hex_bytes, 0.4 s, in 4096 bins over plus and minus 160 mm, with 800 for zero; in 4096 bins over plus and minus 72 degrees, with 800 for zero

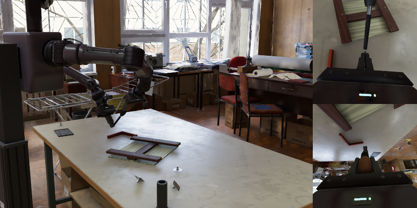R -164 420 1856, -48 72 51, -72 1 -69, 35. L -262 547 1957, 44 78 -45, -72 0 -70, 2. Base. Camera 651, 0 21 98, 100 0 0

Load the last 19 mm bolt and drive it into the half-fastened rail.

7FD800803800800800FFF8647DE7E6800800800FF7800800800
